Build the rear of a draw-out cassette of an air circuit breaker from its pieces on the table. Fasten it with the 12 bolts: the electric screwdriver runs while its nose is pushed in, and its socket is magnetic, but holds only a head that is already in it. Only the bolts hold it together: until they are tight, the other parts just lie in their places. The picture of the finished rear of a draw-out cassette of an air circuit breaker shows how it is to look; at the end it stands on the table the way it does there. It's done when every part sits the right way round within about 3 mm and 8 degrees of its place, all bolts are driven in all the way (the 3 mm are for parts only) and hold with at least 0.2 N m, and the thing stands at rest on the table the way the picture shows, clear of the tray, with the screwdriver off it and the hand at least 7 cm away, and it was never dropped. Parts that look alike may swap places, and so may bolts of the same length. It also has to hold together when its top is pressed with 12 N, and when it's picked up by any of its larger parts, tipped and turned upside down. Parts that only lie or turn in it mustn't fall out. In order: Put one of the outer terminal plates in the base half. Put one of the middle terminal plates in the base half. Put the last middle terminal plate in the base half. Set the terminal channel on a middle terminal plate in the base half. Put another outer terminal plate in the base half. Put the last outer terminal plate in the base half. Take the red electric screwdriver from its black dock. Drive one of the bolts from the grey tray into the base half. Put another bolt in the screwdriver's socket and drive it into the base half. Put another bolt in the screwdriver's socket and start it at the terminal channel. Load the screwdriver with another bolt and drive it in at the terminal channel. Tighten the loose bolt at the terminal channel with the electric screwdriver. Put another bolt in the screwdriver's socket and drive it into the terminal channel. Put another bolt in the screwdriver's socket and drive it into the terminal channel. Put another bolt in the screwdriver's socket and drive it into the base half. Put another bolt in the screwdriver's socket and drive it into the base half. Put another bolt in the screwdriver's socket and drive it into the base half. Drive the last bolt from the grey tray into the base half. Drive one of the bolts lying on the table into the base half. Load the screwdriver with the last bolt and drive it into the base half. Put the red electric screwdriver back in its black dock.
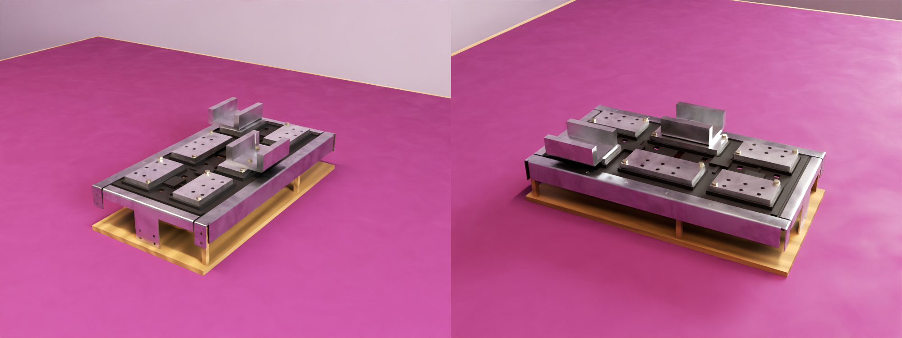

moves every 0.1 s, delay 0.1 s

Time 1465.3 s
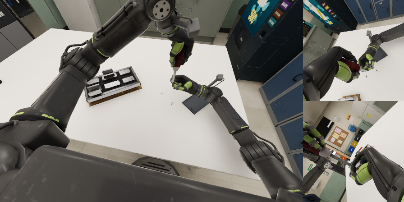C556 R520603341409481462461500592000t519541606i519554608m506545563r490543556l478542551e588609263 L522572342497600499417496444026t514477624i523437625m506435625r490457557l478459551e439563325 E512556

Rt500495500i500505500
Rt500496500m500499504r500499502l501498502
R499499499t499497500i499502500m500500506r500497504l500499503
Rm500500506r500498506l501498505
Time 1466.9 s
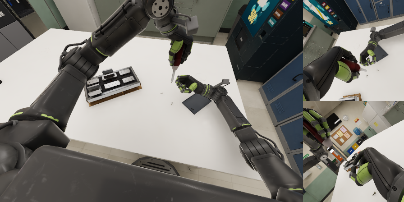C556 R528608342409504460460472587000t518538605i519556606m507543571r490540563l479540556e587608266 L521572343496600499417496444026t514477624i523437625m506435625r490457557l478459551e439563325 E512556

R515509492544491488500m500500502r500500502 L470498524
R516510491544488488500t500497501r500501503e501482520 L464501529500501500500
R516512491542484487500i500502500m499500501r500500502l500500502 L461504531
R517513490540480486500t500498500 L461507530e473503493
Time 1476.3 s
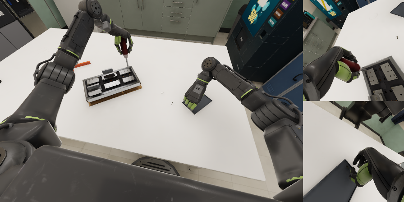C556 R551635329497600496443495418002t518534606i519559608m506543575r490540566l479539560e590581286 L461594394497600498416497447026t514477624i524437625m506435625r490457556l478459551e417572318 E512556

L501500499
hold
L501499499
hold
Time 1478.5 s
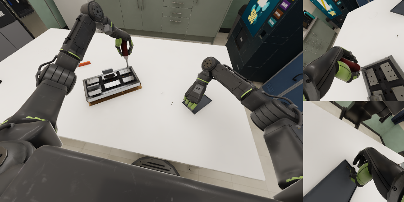C556 R551635330497600496443495418002t518534606i519559608m506543575r490540566l479539560e590581287 L461596394497600499416497446025t514477624i524438625m506436625r490457556l478459551e417573319 E512556

hold
hold
hold
hold
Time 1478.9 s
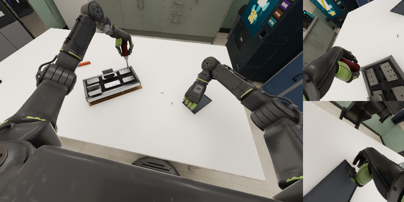C556 R551635330497600496443495418002t518534606i519559608m506543575r490540566l479539560e590581287 L461596394497600499416497446025t514477624i524439625m506436625r490457556l478459551e417573319 E512556

Le508510500
hold
L500506498
hold
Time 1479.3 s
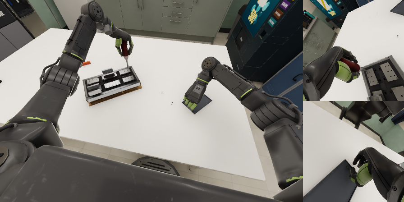C556 R551635330497600496443495418002t518534606i519559608m506543575r490540566l479539560e590581287 L461596394497600499416497446025t514477624i524439625m506436625r490457556l478459551e419575319 E512556

L499506499
hold
hold
hold
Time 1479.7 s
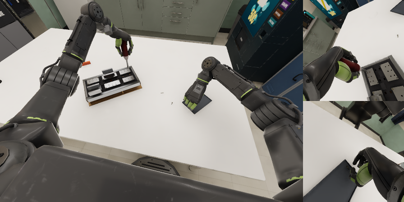C556 R551635330497600496443495418002t518534606i519559608m506543575r490540566l479539560e590581287 L461597394497600499416497446025t514477624i524439625m506436625r490457556l478459551e419575319 E512556

L500506499
hold
R500500499
R502502498500499500500
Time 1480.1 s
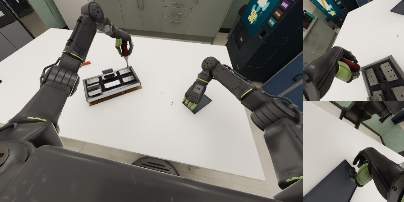C556 R551635330497600496443495418002t518534606i519559608m506543575r490540566l479539560e590581287 L461597394497600499416497446025t514477624i524439625m506436625r490457556l478459551e419575319 E512556

R504506497500498500500 L500506499
R505509496500497500500
R505509496 L499506498
R503507497500499500500
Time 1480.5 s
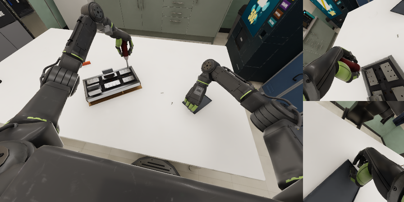C556 R553638329497600496446495416002t518534606i519559608m506543575r490540566l479539560e590581286 L462597394497600499416497446025t514477624i524439625m506436625r490457556l478459551e419575319 E512556

R502505499
R502503501 L500506499m500513494
R502501503
R502499504
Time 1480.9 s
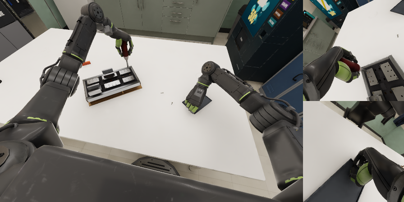C556 R554640329497600495446494416002t518534606i519559608m506543575r490540566l479539560e590582286 L462597394497600499416497446025t514477624i524439625m506436625r490457556l478459551e419575319 E512556

R503499505 L499506499
R503499505
R503499504
R503498503
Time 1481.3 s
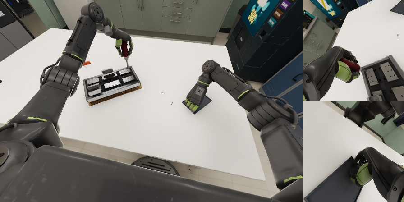C556 R555640331497600495446494416002t518534606i519559608m506543575r490540566l479539560e588582287 L461597394497600499416497446025t514477624i524439625m506436625r490457556l478459551e419575319 E512556

R502496503t500499500i499502500
R499491503499501501500 L500506499
R496488502498503501500t500498500
R494489501498504502500
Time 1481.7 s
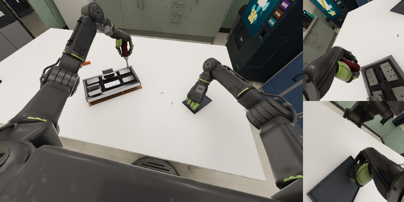C556 R555638333496600494445493417003t518534606i518561608m506543575r490540566l479539560e587581288 L461597394497600499416497446025t514477624i524439625m506436625r490457556l478459551e419575319 E512556

R494492501497505502500
R496495501 L500506497t494471490i498514495m500511495
Li498513495
hold
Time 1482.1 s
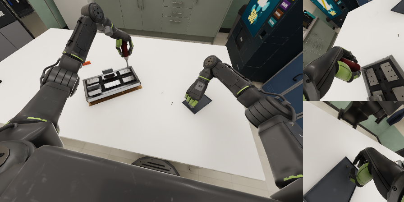C556 R553635333494599491441489420005t518533606i518561608m506543575r490540566l479539560e586580289 L461597394497600499416497446024t518477624i524438625m505437624r490457556l478459551e419575319 E512556

Lt496471491i498513496
L500507499
Lt495471491
R500499499
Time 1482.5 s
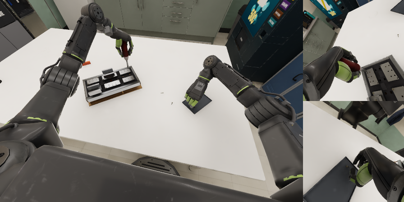C556 R553635333494599492441490420005t518533606i518561608m506543575r490540566l479539560e586580289 L462597395497600499416497446024t518477624i524438625m505437624r490457556l478459551e419575319 E512556

hold
hold
Lt494471490
hold
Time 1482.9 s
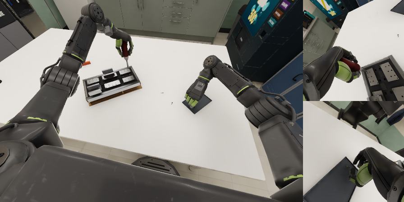C556 R553635333494599492441490420005t518533606i518561608m506543575r490540566l479539560e586580289 L462597395497600499416497446024t518477624i524439625m505437624r490457556l478459551e419575319 E512556

Li498512496
hold
L499507498
Lt494471491
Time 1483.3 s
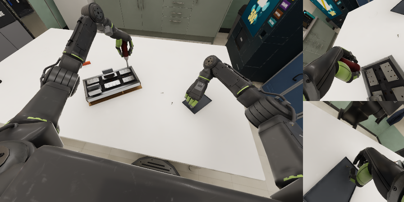C556 R553635333494599492441490420005t518533606i518561608m506543575r490540566l479539560e586580289 L462597395497600499416497446024t517478624i524439625m505437624r490457556l478459551e419575319 E512556

hold
R500500499
R501503498
R502506497
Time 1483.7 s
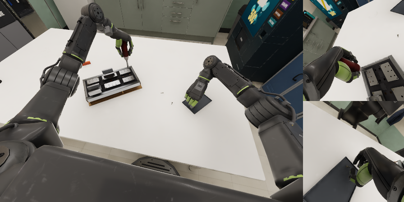C556 R553635333494599492441490420005t518533606i518561608m506543575r490540566l479539560e586580289 L462597394497600499416497446024t516478624i524439625m505437624r490457556l478459551e419575319 E512556

R503509497 Lt494471491
R503510497
R502509497
R501507498
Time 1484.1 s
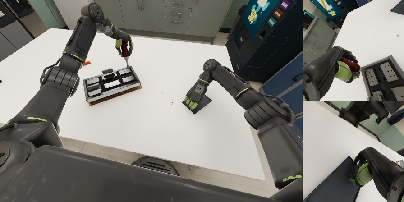C556 R554639332494599492441489420005t518533606i518561608m506543575r490540566l479539560e586582288 L462597394497600499416497446025t516478624i524439625m505437624r490457556l478459551e419575319 E512556

R500504499
R500502500 Lt493471491
Rt500500501 Lm501511496
hold
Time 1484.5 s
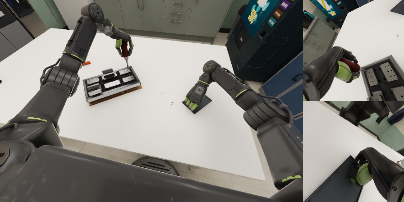C556 R555641332494599492441490420004t518533605i518561608m506543575r490540566l479539560e586582288 L462597395497600499416497446025t515478624i524439625m505437624r490457556l478459551e419575319 E512556

R499501499 Lt494471490
Li497511496
hold
Rt499499502
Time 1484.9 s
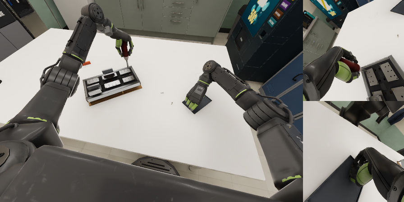C556 R555641332494599492441490420004t518534605i518561608m506543575r490540566l479539560e586582288 L462597395497600499416497446025t514478624i524439625m507436625r490457556l478459551e419575319 E512556

Rt500500502
Rt500501500i500497499m500500499l500500499
R499502499t500503499i501496498m500500497r500500497l500500497
Rt500505498i501494498l501500497
R499502499t501505498i501495498m500500497
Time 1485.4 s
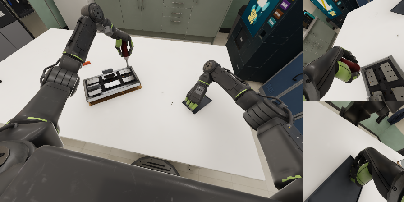C556 R555641332494599492441490420001t518535605i518559607m506543573r490540565l479539559e586582288 L462597395498600499416497446025t514478624i524439625m507436625r490457556l478459551e419575319 E512556

Rm500500497r500500497l501501497
R500502499t500503500i500497499m500500497 Lt496471491
R500502499t500502500m500500497r500500497
Rt500502500m500500497r500500497l500500498
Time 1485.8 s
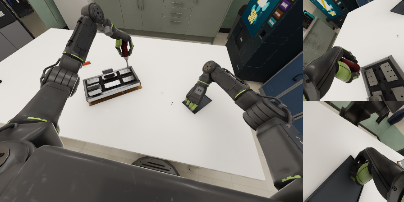C556 R554641332494599491441489420000t518540603i519555605m506543569r491540561l479540555e585583288 L462597395498600499416497446025t514478624i524439625m507436625r490457556l478459551e419575319 E512556

R500503499t500503499i500497500m500500497l500500498
Rm500500497r499501497l500500498
Rm500500497l500501498
Rt500503499i500496499m500501498
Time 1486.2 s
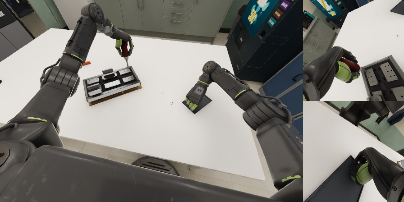C556 R554641332493599491441489420000t518541604i519554606m506543566r490540558l479540553e585583289 L462597395498600499416497446025t514478624i524439625m507436625r490457556l478459551e419575319 E512556

R500502500m500501498r500501499l500501499
Rr500502499
R500503500i501496499m500501499l500501500
Rt500501500i500498500m500500501r500501500
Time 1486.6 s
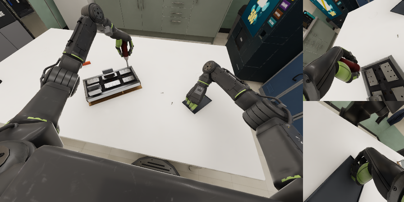C556 R554641332493599491441489420000t518541604i519554606m506544563r490542557l479541551e585583289 L462597395498600499416497446025t514478624i524439625m507436625r490457556l478459551e419575319 E512556

Rm500500502r500500502l500500501
Rm500500503l500499502
Rm500500503r500499502e491521494
hold
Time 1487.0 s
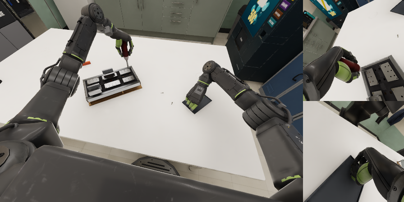C556 R554641332493599491441489420000t518541604i519554607m506544565r490542558l478541552e585583289 L462597395498600499416497446025t514478624i524439625m507436625r490457556l478459551e419575319 E512556

R500501498500501500500t500502500i500498499
R499498499e502497499
R499494499
R500489499e506492501
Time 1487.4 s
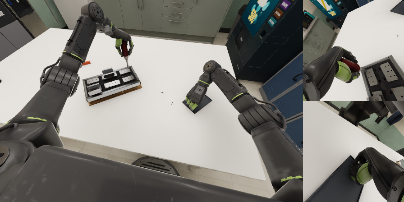C556 R554641332493599491441489420000t518540605i519554607m506544566r490541559l478541553e584587287 L462597395498600499416497446025t514478624i524439625m507436625r490457556l478459551e419575319 E512556

R501489499i501497499
R501492500t501503499m500500499r500501499 Li498510496m499512495
Ri501496498m500500498r500501498l501501499 Lt497471491
Rt500504498m500500497l500501498
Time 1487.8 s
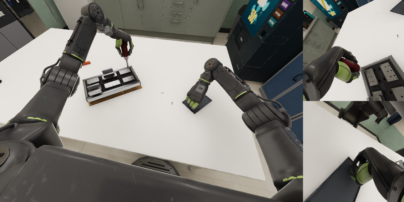C556 R554637332493599492441489420000t518541605i519554607m506544566r490542559l478541553e585585287 L462597394497600499416497446025t514478624i524439625m507436625r490457556l478459551e419575319 E512556

R499499499t500504498i500496498r500501498
Rm500501498
Rt501504498
hold
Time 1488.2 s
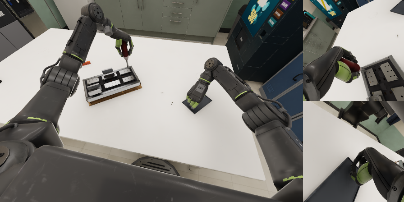C556 R554637332493599492441489420000t518541605i519554607m506544563r490543556l478542551e585585287 L462597394497600499416497446025t514478624i524439625m506436625r490457556l478459551e419575319 E512556

hold
hold
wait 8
L499505499t496474492i499509497m500511496
L500502499t496476493i499508498m500510496
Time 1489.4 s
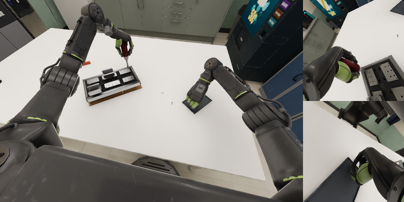C556 R554637332493599492441489420000t518541605i519554607m506545563r490543556l478542551e585585287 L462597394497600499416497446025t514478624i524439625m506436625r490457556l478459551e419575319 E512556

L500501498t497485497i499505499m500506498
L500502498t499497500i499501500m500501500
Lt500502500i499498500m500498500
Lt500503500i500496500m500496500
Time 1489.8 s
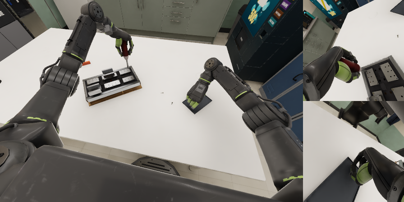C556 R554637331493599492441489420000t518541605i519554607m506545563r490543556l478542551e586585287 L462596394497600499416497446027t515479624i524438625m506436625r490457556l478459551e419575319 E512556

Lt499504500i500495500m500495500
hold
hold
Lt499501500
L500503498499500501500t499501499
